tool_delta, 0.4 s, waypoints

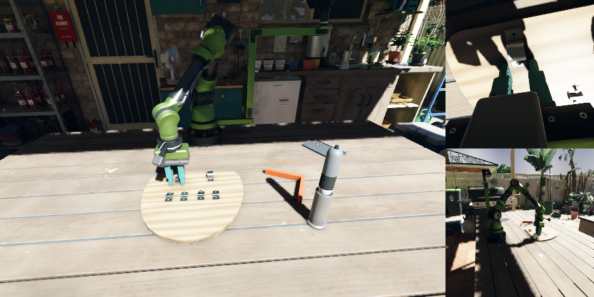R -155 394 536, 0 100 5, 100 -1 5, 26. Camera 422, -1 47 88, 100 2 0

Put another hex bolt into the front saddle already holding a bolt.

R498503475503497497500
